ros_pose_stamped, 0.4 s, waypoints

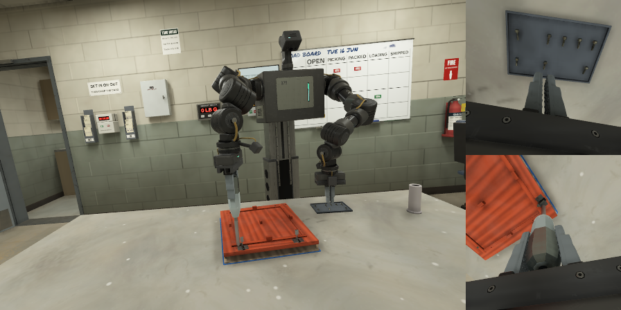R 650 -480 215, 0 0 -100, 89 -46 0, 34. L 468 -37 52, 0 0 -100, 34 94 0, 5. Base. Camera 1255 -586 428, -97 18 -16, 20 98 -9
right_pose: {position: {x: 0.6499, y: -0.4799, z: 0.2148}, orientation: {x: -0.854, y: -0.519, z: -0.002, w: 0.002}}
right_gripper: {position: 0.0340}
left_pose: {position: {x: 0.4675, y: -0.0366, z: 0.0519}, orientation: {x: 0.173, y: 0.985, z: 0.000, w: 0.001}}
left_gripper: {position: 0.0054}
base: {forward: 0.0000, left: 0.0000, turn_left: 0.000}

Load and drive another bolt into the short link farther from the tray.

right_pose: {position: {x: 0.6489, y: -0.4796, z: 0.2117}, orientation: {x: -0.854, y: -0.520, z: -0.003, w: 0.000}}
right_gripper: {position: 0.0241}
left_pose: {position: {x: 0.4672, y: -0.0365, z: 0.0521}, orientation: {x: 0.173, y: 0.985, z: 0.000, w: 0.002}}
left_gripper: {position: 0.0077}
